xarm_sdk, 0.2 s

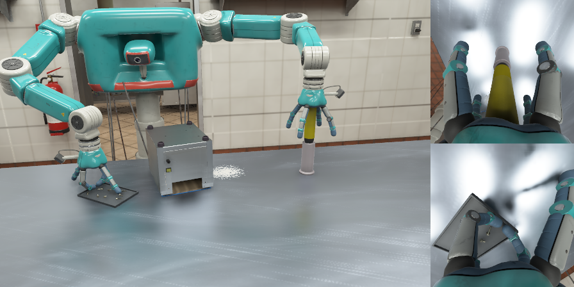R 468 -147 762, 0 0 -100, -79 61 0, 5, tips 0 -9 111, 96 0 109, 0 9 111, -92 0 112. L 477 516 908, 0 0 -100, 71 70 0, 126, tips 0 73 123, 73 0 123, 0 -72 123, -73 0 123. Base. Camera 1456 86 1229, -93 13 -33, 14 99 -2
right.set_servo_cartesian([467.9, -147.4, 762.4, -179.8, 0.1, -127.5])
right.set_gripper_position(35)
right.move_thumb(0.0, -9.3, 111.1)
right.move_index(95.8, 0.0, 108.5)
right.move_middle(0.0, 9.3, 110.8)
right.move_ring(-92.5, 0.0, 111.8)
left.set_servo_cartesian([477.4, 516.1, 908.3, -180.0, -0.3, 134.5])
left.set_gripper_position(850)
left.move_thumb(0.0, 72.9, 123.2)
left.move_index(73.1, 0.0, 123.2)
left.move_middle(0.0, -72.1, 123.5)
left.move_ring(-72.8, 0.0, 123.1)
base.move(0.0, 0.0, 0.0)

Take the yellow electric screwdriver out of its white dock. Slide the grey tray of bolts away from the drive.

right.set_servo_cartesian([462.4, -153.2, 761.4, -179.8, -0.2, -127.6])
right.set_gripper_position(37)
right.move_thumb(0.0, -9.7, 111.2)
right.move_index(95.9, 0.0, 108.4)
right.move_middle(0.0, 9.6, 111.0)
right.move_ring(-96.6, 0.0, 107.8)
left.set_servo_cartesian([477.3, 516.0, 906.9, -179.9, -0.3, 134.4])
left.move_thumb(0.0, 72.8, 123.2)
left.move_index(72.8, 0.0, 123.4)
left.move_middle(0.0, -72.4, 123.3)
left.move_ring(-72.6, 0.0, 122.7)
base.move(0.1, 0.0, 0.0)
